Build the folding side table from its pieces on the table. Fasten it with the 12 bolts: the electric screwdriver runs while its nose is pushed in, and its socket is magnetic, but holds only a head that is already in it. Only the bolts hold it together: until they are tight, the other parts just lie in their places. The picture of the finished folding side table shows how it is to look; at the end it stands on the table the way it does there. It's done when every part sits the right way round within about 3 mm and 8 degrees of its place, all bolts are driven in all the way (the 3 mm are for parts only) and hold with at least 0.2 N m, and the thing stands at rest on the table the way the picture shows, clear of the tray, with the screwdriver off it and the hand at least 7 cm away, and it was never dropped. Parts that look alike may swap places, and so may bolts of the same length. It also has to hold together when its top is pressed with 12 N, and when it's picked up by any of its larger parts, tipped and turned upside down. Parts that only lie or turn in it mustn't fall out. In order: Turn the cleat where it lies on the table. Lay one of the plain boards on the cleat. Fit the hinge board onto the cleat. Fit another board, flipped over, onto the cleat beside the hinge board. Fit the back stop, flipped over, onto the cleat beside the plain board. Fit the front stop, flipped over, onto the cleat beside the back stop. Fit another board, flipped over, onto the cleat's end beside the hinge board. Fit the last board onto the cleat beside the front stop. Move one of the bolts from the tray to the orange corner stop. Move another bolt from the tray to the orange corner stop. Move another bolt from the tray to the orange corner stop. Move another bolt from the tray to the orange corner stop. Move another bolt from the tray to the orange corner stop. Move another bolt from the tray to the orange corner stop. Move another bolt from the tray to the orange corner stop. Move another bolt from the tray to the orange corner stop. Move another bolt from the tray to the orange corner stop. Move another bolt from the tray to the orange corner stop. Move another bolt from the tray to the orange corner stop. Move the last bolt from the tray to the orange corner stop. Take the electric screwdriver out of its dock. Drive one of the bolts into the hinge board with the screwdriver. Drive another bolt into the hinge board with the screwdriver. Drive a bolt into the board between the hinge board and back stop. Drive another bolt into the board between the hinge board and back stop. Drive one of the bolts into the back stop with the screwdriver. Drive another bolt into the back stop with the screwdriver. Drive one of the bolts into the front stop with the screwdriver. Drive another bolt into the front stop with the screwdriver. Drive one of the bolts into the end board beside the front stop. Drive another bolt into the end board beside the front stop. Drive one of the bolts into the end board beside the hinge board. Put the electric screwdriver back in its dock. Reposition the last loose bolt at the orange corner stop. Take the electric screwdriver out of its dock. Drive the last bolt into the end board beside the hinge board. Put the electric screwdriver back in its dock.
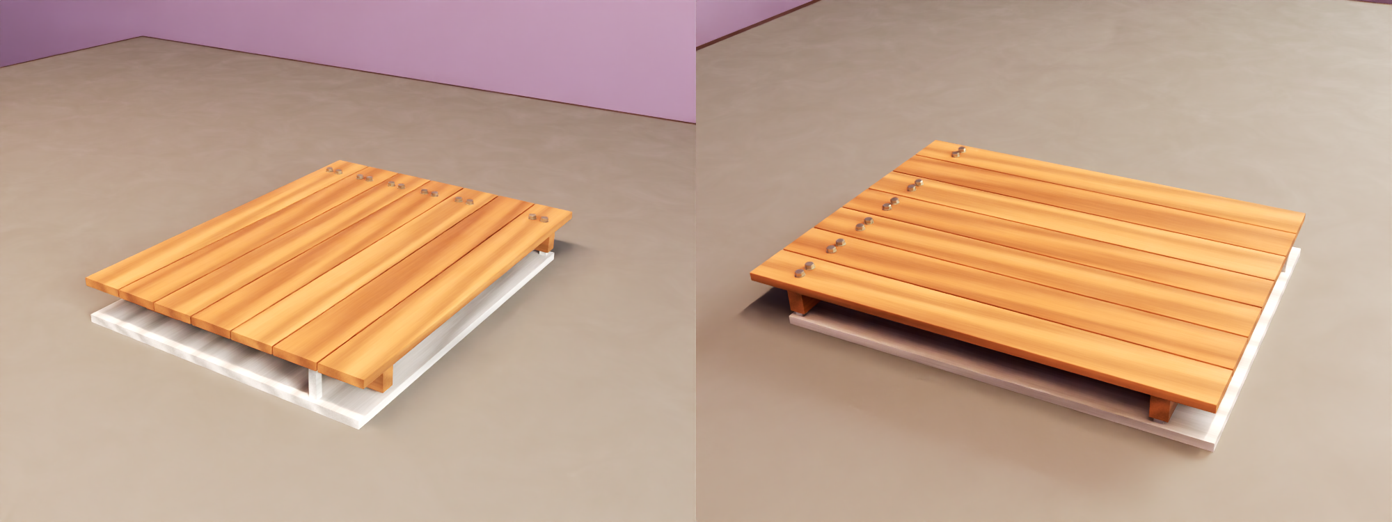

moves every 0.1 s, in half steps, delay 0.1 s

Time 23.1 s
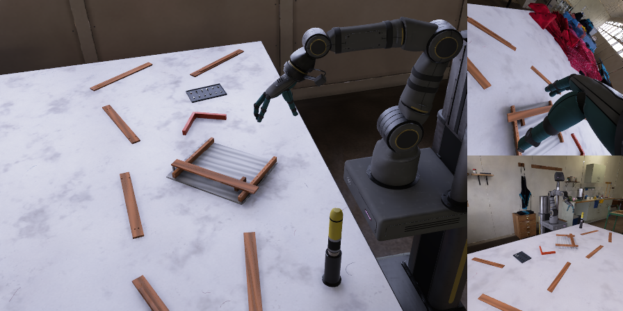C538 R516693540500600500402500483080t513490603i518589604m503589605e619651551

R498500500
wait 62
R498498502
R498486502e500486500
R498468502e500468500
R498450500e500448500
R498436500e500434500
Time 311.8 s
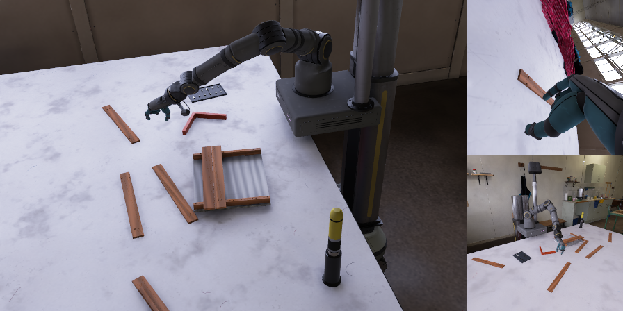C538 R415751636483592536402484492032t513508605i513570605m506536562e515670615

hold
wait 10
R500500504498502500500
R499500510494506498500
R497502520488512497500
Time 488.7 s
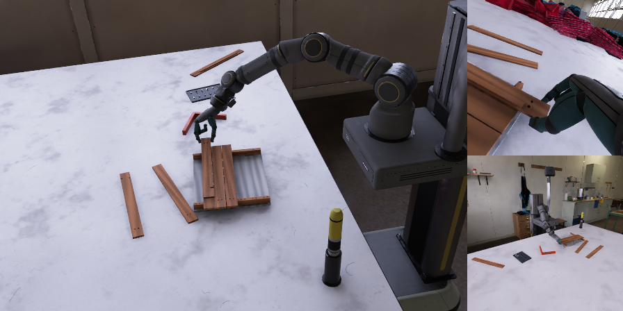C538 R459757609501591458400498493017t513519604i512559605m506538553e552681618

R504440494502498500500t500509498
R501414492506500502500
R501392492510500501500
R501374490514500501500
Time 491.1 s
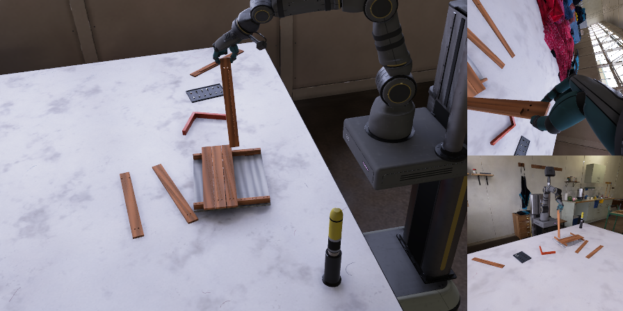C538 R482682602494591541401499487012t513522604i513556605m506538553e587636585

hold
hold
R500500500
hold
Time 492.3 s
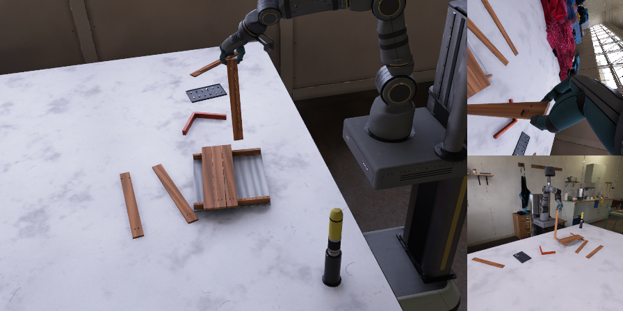C538 R486683602495590543401501486012t513522604i512556605m506538553e592635585

hold
hold
hold
hold
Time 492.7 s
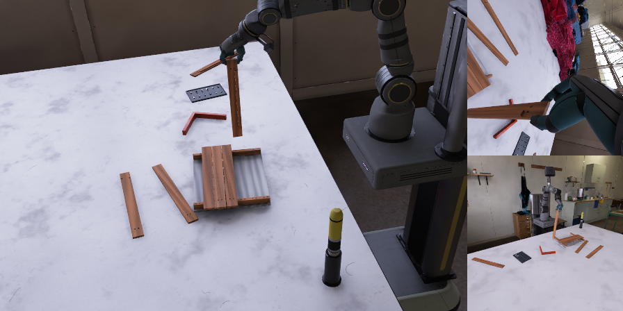C538 R486683602495590543401501486012t513522604i512556605m506538553e592635585

hold
hold
hold
hold
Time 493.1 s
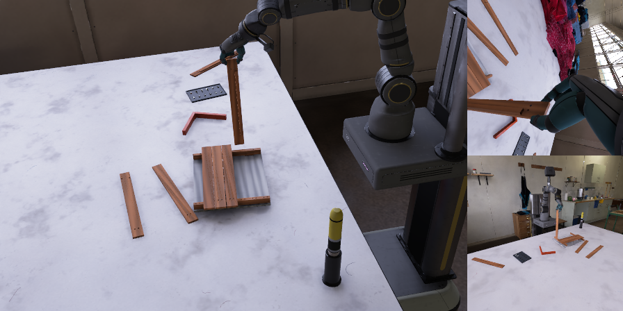C538 R486683602495590543401501486012t513522604i512556605m506538553e592635585

hold
hold
hold
hold
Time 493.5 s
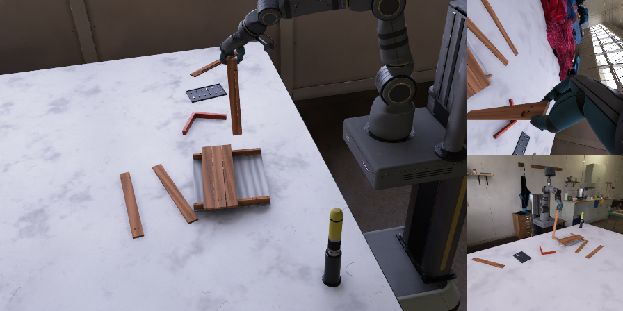C538 R486683602495590543401501486012t513522604i512556605m506538553e592635585

hold
hold
hold
hold
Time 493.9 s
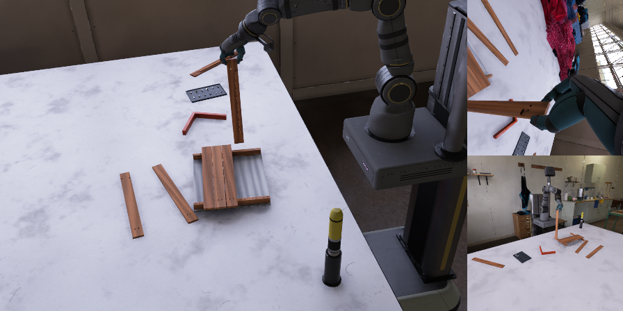C538 R486683602495590543401501486012t513522604i512556605m506538553e592635585

hold
hold
hold
hold
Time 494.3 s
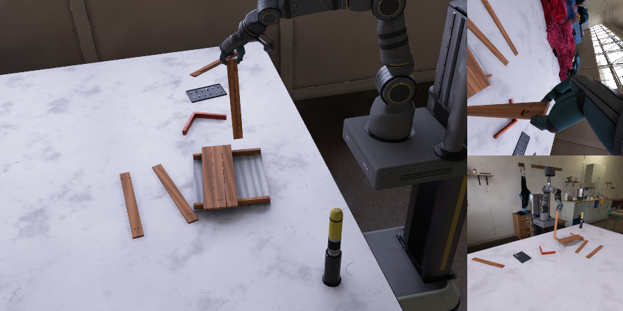C538 R486683602495590543401501486012t513522604i512556605m506538553e592635585

Rt500508498
hold
hold
hold
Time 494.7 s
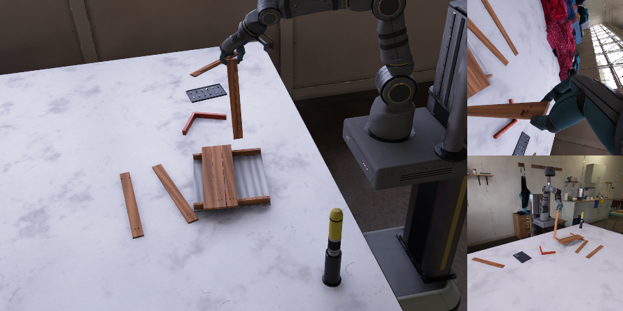C538 R486683602495590543401501486012t513522604i512556605m506538553e592635585

hold
hold
hold
hold
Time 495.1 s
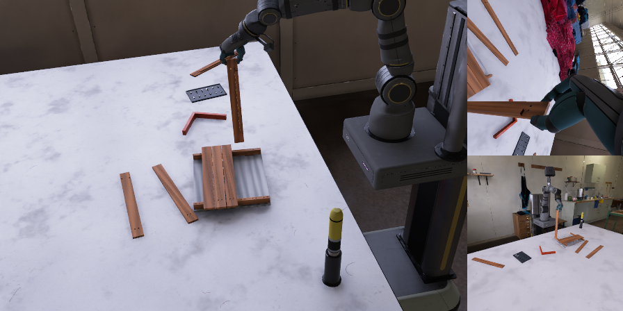C538 R486683602495590543401501486012t513522604i512556605m506538553e592635585

hold
hold
hold
hold
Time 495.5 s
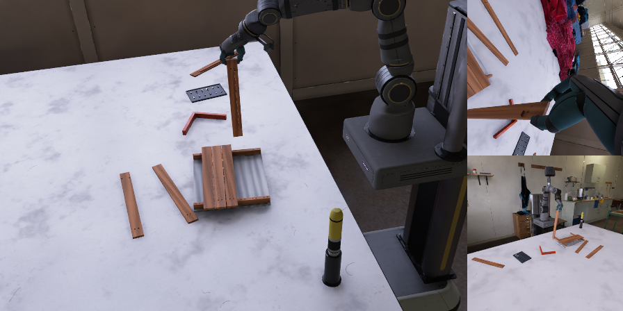C538 R486683602495590543401501486012t513522604i512556605m506538553e592635585

hold
hold
hold
hold
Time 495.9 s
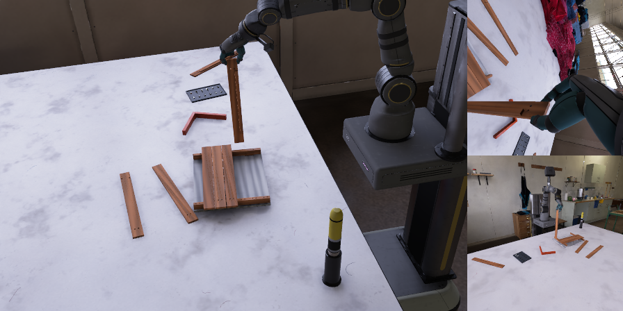C538 R486683602495590543401501486012t513522604i512556605m506538553e592635585

hold
hold
hold
hold
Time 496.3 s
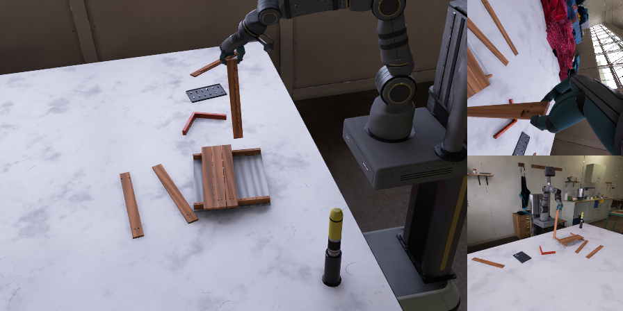C538 R486683602495590543401501486012t513522604i512556605m506538553e592635585

hold
hold
hold
hold
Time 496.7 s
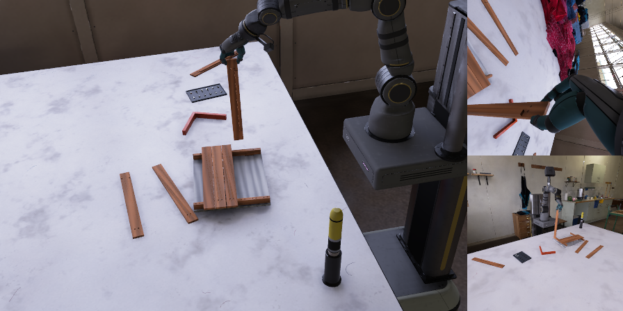C538 R486683602495590543401501486012t513522604i512556605m506538553e592635585

hold
hold
hold
R500500500
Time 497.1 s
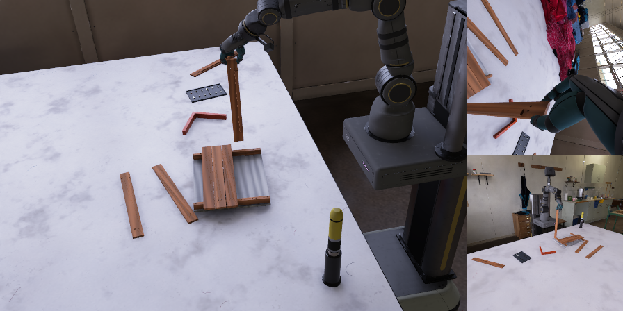C538 R486683602495590543401501486012t513522604i512556605m506538553e592635585

R502506498500500502500
R504514496500500504500
R504528496
R504540496
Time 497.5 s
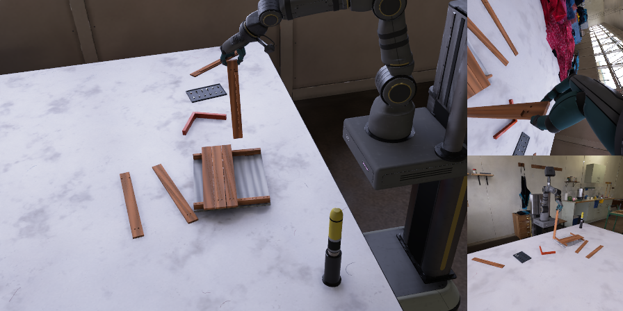C538 R487684601493590544401499486012t513522604i512556605m506538553e593635585

R503540490498500502500
R502532478
R505520454
R507512427
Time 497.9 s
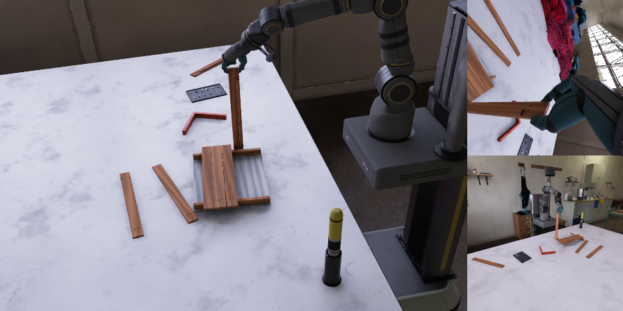C538 R487690599493590543401498486012t513522604i512556605m506538553e593635584

R511512403
R514516389498500500500
R518524382
R518530381498500498500
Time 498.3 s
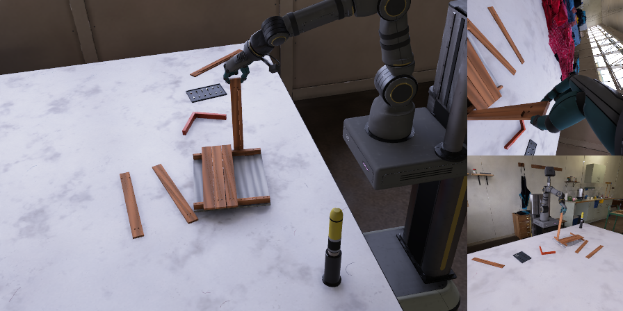C538 R489692583492590543401498486012t513522604i512556605m506538553e594635582

R518540381498500498500i501493499
R516546385
R516556389496498498500
R515564395
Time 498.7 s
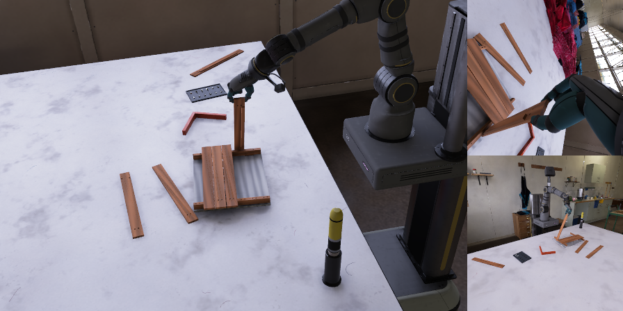C538 R491698567493590542401499487011t512523604i512557605m506538553e592635580

R515574401
R514580405
R514588409496500500500
R512594415
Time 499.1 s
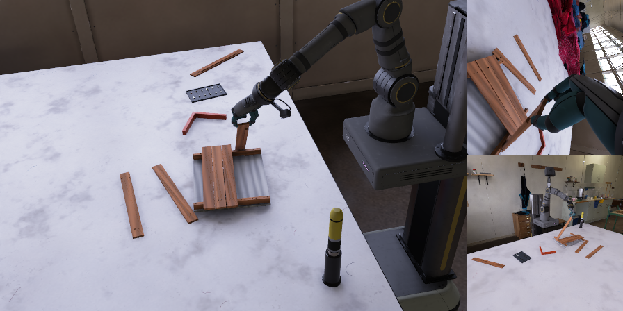C538 R494711550493591541401499486011t512523604i512557605m506538553e585638575

R509598423496498498500
R505600431
R502606442
R503610450496500500500
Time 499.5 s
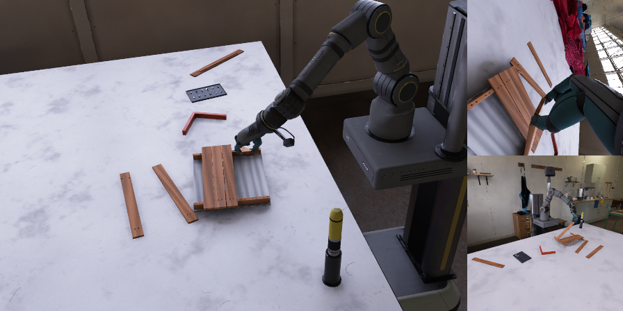C538 R495724539494592540401499486011t512523604i512557605m506538553e579641570

R503610458496500500500
R504604466
R502592476
R501580486
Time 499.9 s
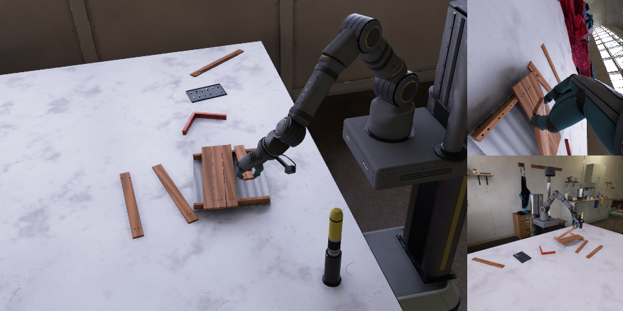C538 R495741532494592538401499486011t512523604i512557605m506538553e572648562

R499568490498498498500
R502560494
R500548496
R502536496498500500500
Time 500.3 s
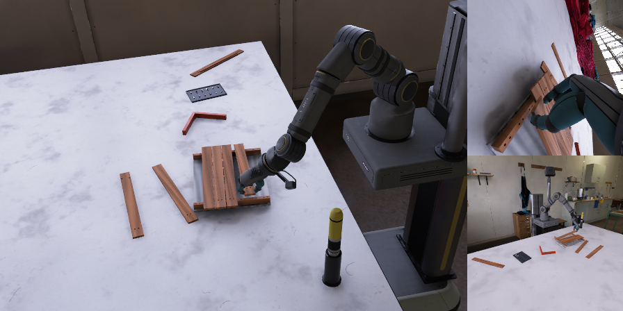C538 R495753530494592538401500485011t513523604i512557605m506538553e567654557

R500522498
hold
R500504500
hold
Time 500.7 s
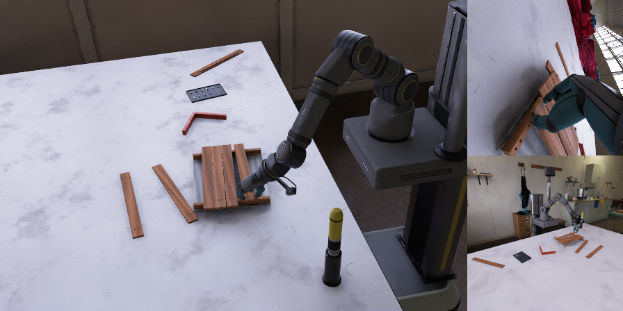C538 R496756530494593537401500485011t513523604i512557605m506538553e566656555

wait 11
Rt500507498
hold
hold
hold
hold
R498500502
R496502500500502500500
R494506500
R494510498500504500500
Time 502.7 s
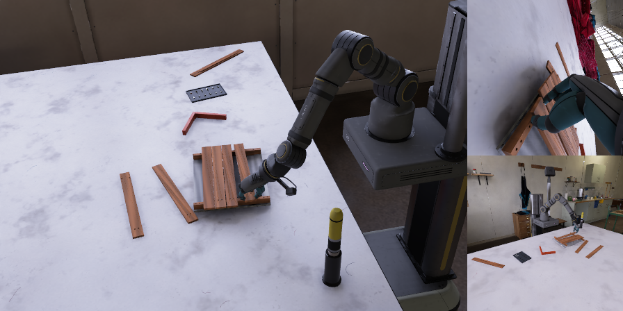C538 R495756530494593537401500486011t512523604i512557605m506538553e566656555

R494514498
R496514500
R496514500
R498510500
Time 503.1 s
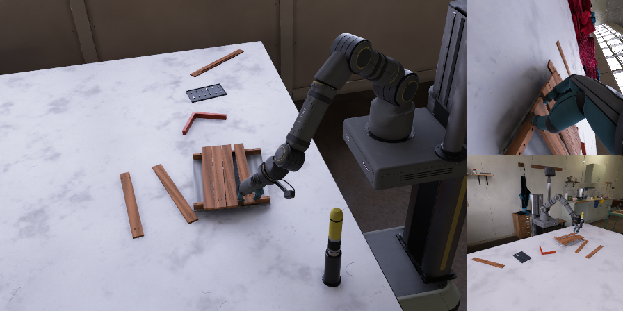C538 R495758529495593537401500487011t512523604i512557605m506538553e565658554

hold
R500504502
hold
hold
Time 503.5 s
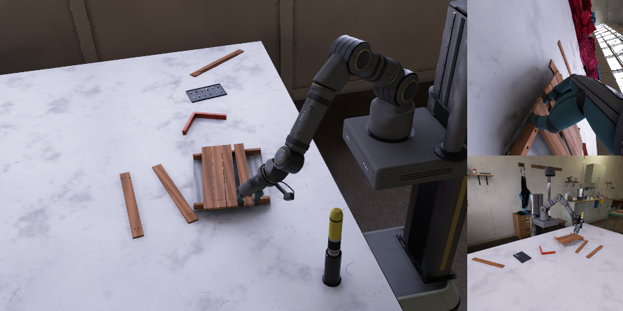C538 R494759529495593537401500487011t512523604i512557605m506538553e564658554

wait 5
Rt500506499i501494499
Rt500502500i500498500
Rt500499500i500501500
Rt500499500i500501500
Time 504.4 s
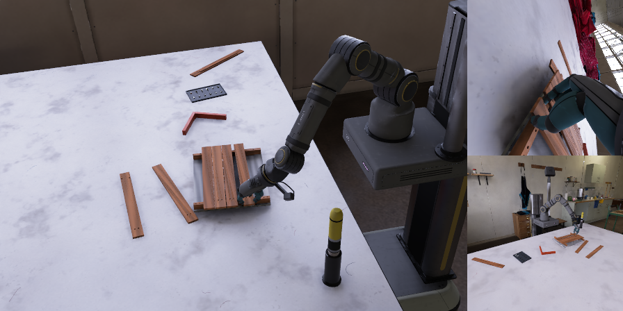C538 R495759529495593537401500487012t512522604i512558606m506538553e564658554

Rt500498500i500502500
Rt500498500i500502500
Rt500495500i500505500m500500501
Rm500499505
Rm500498506
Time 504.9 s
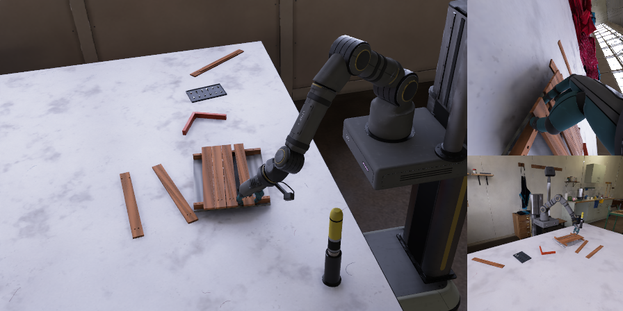C538 R495759529495593537401500487020t512517604i512563606m506537554e564659554

Ri500500499m500499506
Rm500500505
hold
hold
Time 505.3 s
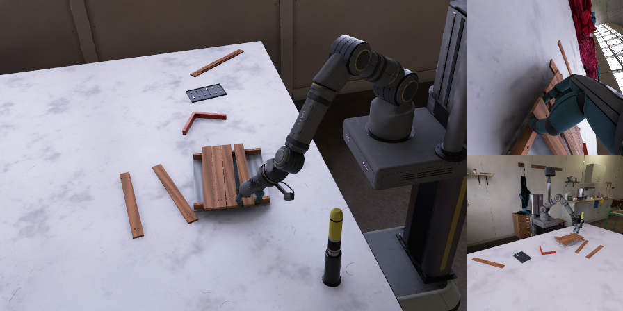C538 R495759529495593537401500487020t512516604i512563605m506536561e564658554

hold
hold
Rm500500501
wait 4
R500496500
R500486500
R500478504496500500500t500494500i500505500
R499474512488500501500t500492500i500508500
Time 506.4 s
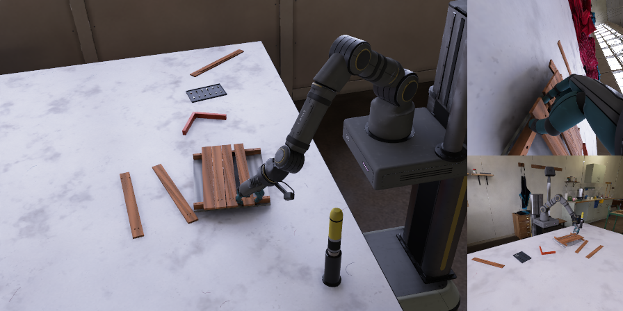C538 R495758529495593537401500487022t512515604i512564605m506536562e565658554

R497476520476500504500
R496480528464500506500
R494484534454500507500
R495488538450500507500t501499500
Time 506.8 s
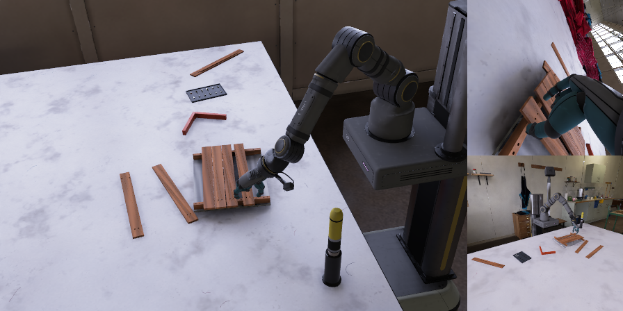C538 R494755532492597523401494487032t512509604i512571605m506536562e568653558

R497492542450500505500
R501496542450502503500
R503498542452502503500
R500498536452500503500e461498629
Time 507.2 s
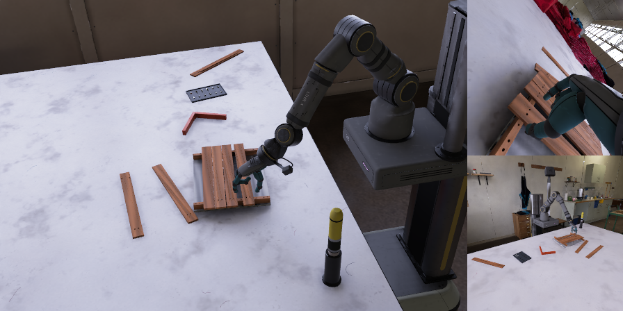C538 R493754537488599500401489490032t513508604i512571605m506536562e568649563

R498502528458498505500
R495510516470498504500
R494518506e468526560
R490520501492500503500
